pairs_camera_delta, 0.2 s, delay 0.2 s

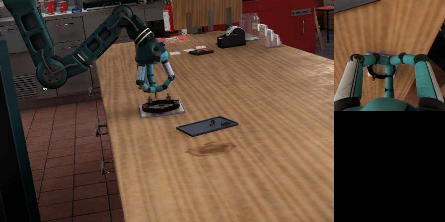R -34 -57 1528, 11 96 26, -96 3 29, 4, tips 0 -10 136, 9 5 136, -9 5 135. Base. Camera 1194, -11 -96 -27

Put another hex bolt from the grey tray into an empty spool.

position x=-34 y=-6 z=+76 rotation rx=-0.7 ry=-12.5 rz=-3.3 grip=-4 thumb thumb_x=+0 thumb_y=+1 thumb_z=-1 index index_x=-4 index_y=-1 index_z=-3 middle middle_x=+2 middle_y=+0 middle_z=+0 | base forward=+0 left=+0 turn_left=+0.0
